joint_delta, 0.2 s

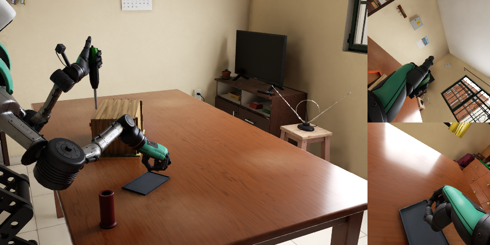R joints 52 41 -63 103 20 -71 78, 561 -133 32, 9 12 -99, 96 -27 5, 0, tips 19 40 106, 20 52 108, 6 45 63, -10 43 56, -22 42 51. L joints 30 14 -45 132 -77 -92 135, 474 155 409, 98 5 21, 8 -98 -15, 0, tips 67 -95 79, 21 -37 81, 6 -28 70, -11 -29 70, -29 -44 76. Torso joints 233. Base. Camera 156 -1243 582, 39 87 -30, 91 -41 0

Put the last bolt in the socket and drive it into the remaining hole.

R518510483535465490458500t501504498i500497498m500500501r500500500l501499501 L492519513527562547509500t498499501i500501496m500498496r500498496l500500499 B500500500
